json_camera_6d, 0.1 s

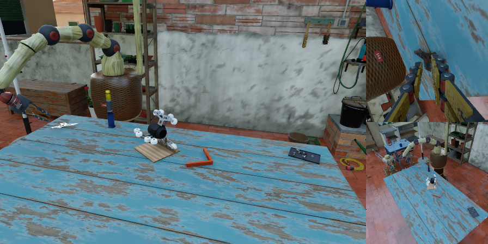R -808 -32 1402, 51 44 74, -52 84 -14, 17. Base. Camera 664, 2 -91 -41
{"arm": {"position": [-0.808, -0.032, 1.402], "rotation": [0.686, 0.311, -0.658, -0.517, 0.844, -0.141], "gripper": 0.017}, "base": [0.000, 0.000, 0.000]}

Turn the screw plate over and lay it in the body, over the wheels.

{"arm": {"position": [-0.828, -0.007, 1.414], "rotation": [0.714, 0.303, -0.631, -0.457, 0.885, -0.092], "gripper": 0.017}, "base": [0.000, 0.000, 0.000]}
